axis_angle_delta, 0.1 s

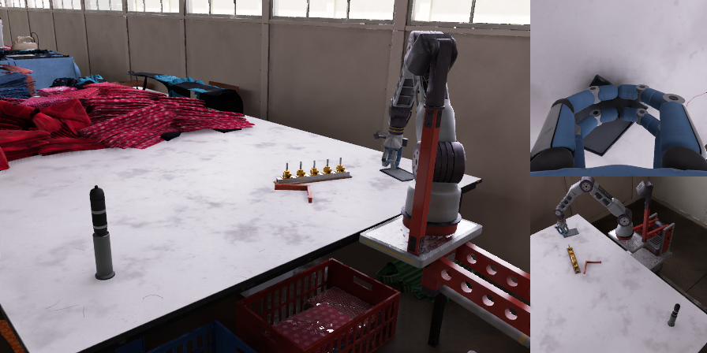R 735 -398 14, 5 1 -100, 31 -95 1, 0, tips 18 -8 130, 18 7 130, -18 10 132, -18 -10 132. Base. Camera -368 1283 635, 71 -63 -33, -66 -75 2

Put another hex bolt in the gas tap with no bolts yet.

position: 0.0 0.0 0.9; rotation: 0.71 0.69 -0.11 0.1; thumb: 0.0 0.0 0.0; index: 0.0 -0.1 0.0; middle: 0.0 -0.4 -0.2; ring: 0.0 0.4 -0.2
